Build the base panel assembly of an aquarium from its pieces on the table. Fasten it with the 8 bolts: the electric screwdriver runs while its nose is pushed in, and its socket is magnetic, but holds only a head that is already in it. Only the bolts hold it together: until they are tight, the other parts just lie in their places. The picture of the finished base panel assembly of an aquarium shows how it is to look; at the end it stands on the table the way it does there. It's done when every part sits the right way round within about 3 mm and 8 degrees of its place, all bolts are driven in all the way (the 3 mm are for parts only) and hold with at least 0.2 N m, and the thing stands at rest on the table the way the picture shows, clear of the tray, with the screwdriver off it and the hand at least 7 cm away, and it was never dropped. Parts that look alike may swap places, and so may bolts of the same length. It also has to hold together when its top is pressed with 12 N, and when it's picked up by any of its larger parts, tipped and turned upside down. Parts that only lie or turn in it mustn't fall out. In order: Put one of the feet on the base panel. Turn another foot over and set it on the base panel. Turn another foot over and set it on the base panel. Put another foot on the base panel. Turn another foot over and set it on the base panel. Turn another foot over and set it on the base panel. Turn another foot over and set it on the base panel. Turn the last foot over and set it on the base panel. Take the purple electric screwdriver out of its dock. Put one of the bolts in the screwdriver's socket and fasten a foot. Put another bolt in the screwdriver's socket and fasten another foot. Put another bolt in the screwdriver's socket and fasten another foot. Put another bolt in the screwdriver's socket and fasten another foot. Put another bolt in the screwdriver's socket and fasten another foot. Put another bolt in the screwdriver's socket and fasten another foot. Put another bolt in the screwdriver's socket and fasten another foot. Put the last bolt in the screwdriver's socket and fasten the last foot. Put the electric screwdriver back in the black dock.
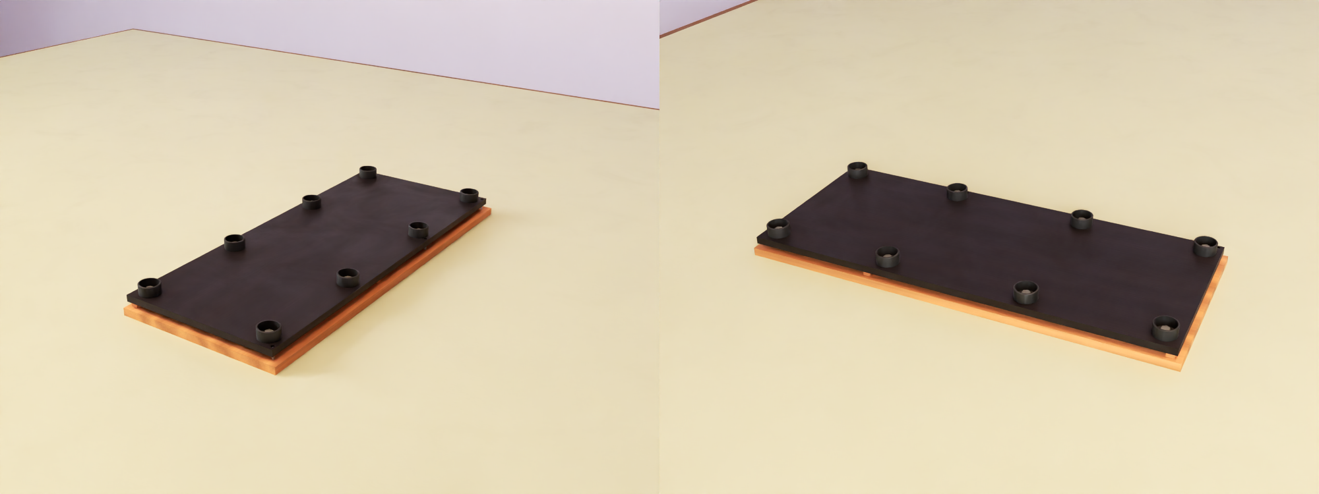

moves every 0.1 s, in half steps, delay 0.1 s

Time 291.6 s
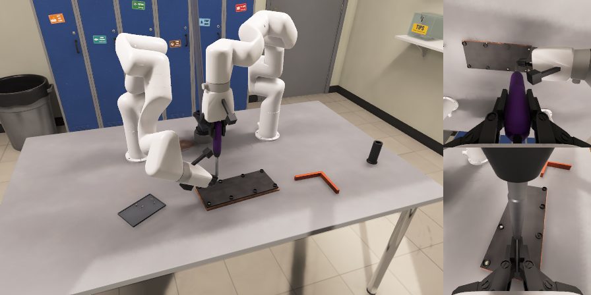C533 R493682479565558549561499421002e435575525 L497633482501600499412501453030e549571575

hold
L500500500
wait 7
R500500500500500500514
R500500500500500500504
R497500499
R493502495
R486506492501500502500
R481512488498500504500
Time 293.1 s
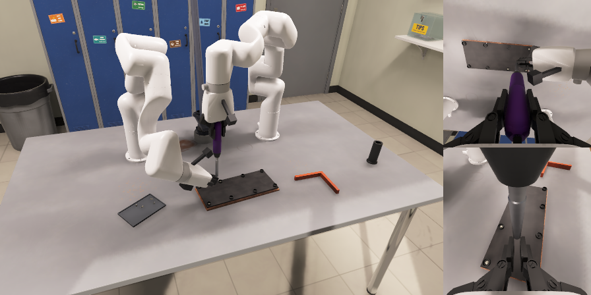C533 R492682478565558549561499421010e435575525 L497634482501600500412501453030e549571575

R484516488495502507500 L503498498
R485518490491504512500 L512500493
R494522497488506519500 L527506487
R500524500484508523500 L540516481
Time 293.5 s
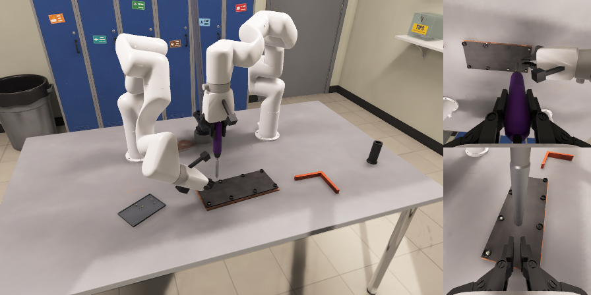C533 R489685476562563547560500420010e435575524 L498634481501600499412500453030e549571575

R507528508483508522500 L546528480
R508530507485506518500 L545538478
R506532506489504513500 L542544480
R505528504495502507500 L531548486
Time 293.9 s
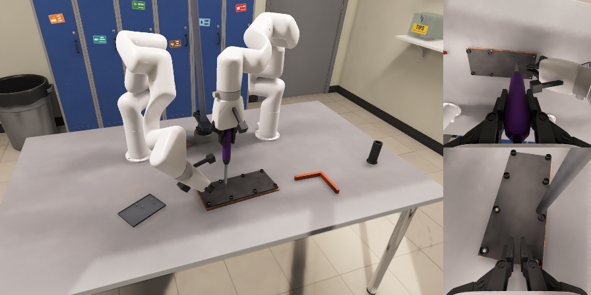C533 R490691477554576536555500417010e435573529 L507639477501600499412500453030e551571574

R501522502498502504500 L517544490
R503516501 L510540494
L503528498
L502514499
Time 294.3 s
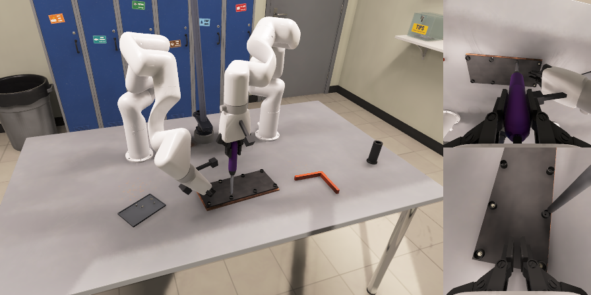C533 R490695477552579534555500416010e437574529 L512649475501600500412501453030e552571572

L502506499
hold
hold
hold
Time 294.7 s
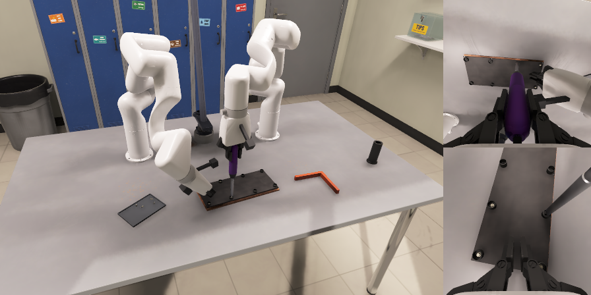C533 R490696477552579533555500416010e437574529 L512651474501600499412501453030e552571572

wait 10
R500502500
R500504500 L498500501
L498502501
R498504501 L498504501
L498504501
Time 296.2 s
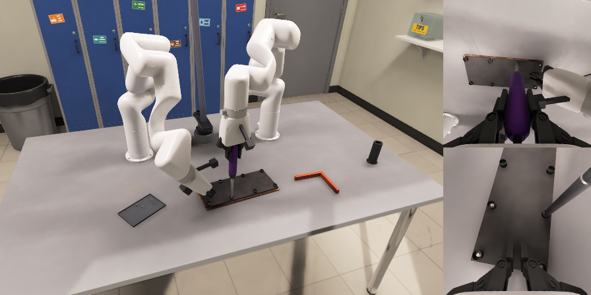C533 R490696477552579533555500416010e437574529 L512652474501600499412500453030e552571572

L498504501
hold
L500500500
hold
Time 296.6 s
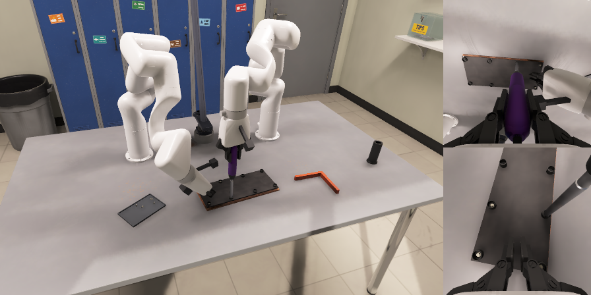C533 R490696477552579533555500416010e437574529 L511653475501600499412500453030e551571572

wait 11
R500506500 L500500500
R500508500
hold
L500502500
